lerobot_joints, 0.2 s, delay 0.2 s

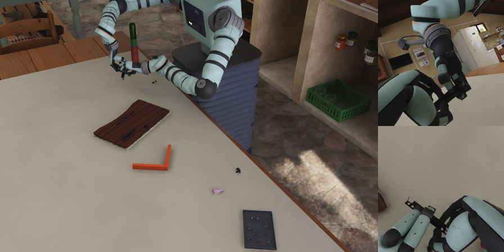R joints 84 38 -70 85 133 -111 142, 464 -37 120, -64 45 -62, 40 -50 -77, 4, tips 14 27 91, 15 52 92, 5 36 62. L joints 49 41 -66 119 -6 -57 114, 489 -21 113, 43 -56 -71, -78 16 -60, 2, tips 15 -28 90, 16 -47 91, 6 -38 53. Torso joints 206. Base. Camera 1004 1551 1003, -39 -70 -59, -88 48 0
{"right_j1.pos": 83.9, "right_j2.pos": 38.2, "right_j3.pos": -70.0, "right_j4.pos": 85.0, "right_j5.pos": 132.9, "right_j6.pos": -110.8, "right_j7.pos": 142.0, "right_grip.pos": 5, "right_thumb_x.pos": 14.5, "right_thumb_y.pos": 27.3, "right_thumb_z.pos": 90.7, "right_index_x.pos": 14.8, "right_index_y.pos": 51.7, "right_index_z.pos": 92.3, "right_middle_x.pos": 5.5, "right_middle_y.pos": 36.2, "right_middle_z.pos": 62.1, "left_j1.pos": 49.1, "left_j2.pos": 40.6, "left_j3.pos": -65.6, "left_j4.pos": 118.7, "left_j5.pos": -6.0, "left_j6.pos": -57.4, "left_j7.pos": 114.0, "left_grip.pos": 3, "left_thumb_x.pos": 14.5, "left_thumb_y.pos": -27.6, "left_thumb_z.pos": 90.2, "left_index_x.pos": 16.2, "left_index_y.pos": -47.0, "left_index_z.pos": 91.2, "left_middle_x.pos": 5.6, "left_middle_y.pos": -38.0, "left_middle_z.pos": 52.6, "t1.pos": 206.1, "forward.pos": 0.0, "left.pos": 0.0, "turn_left.pos": 0.0}

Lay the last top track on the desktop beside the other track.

{"right_j1.pos": 83.9, "right_j2.pos": 38.2, "right_j3.pos": -70.0, "right_j4.pos": 85.0, "right_j5.pos": 132.9, "right_j6.pos": -110.8, "right_j7.pos": 142.0, "right_grip.pos": 0, "right_thumb_x.pos": 14.5, "right_thumb_y.pos": 30.2, "right_thumb_z.pos": 90.7, "right_index_x.pos": 15.5, "right_index_y.pos": 43.3, "right_index_z.pos": 91.7, "right_middle_x.pos": 5.5, "right_middle_y.pos": 36.4, "right_middle_z.pos": 61.9, "left_j1.pos": 49.1, "left_j2.pos": 40.6, "left_j3.pos": -65.6, "left_j4.pos": 118.7, "left_j5.pos": -6.0, "left_j6.pos": -57.4, "left_j7.pos": 113.9, "left_grip.pos": 0, "left_thumb_x.pos": 15.4, "left_thumb_y.pos": -31.8, "left_thumb_z.pos": 88.1, "left_index_x.pos": 16.3, "left_index_y.pos": -42.3, "left_index_z.pos": 88.6, "left_middle_x.pos": 5.6, "left_middle_y.pos": -37.6, "left_middle_z.pos": 52.7, "t1.pos": 206.1, "forward.pos": 0.0, "left.pos": -0.2, "turn_left.pos": 0.0}
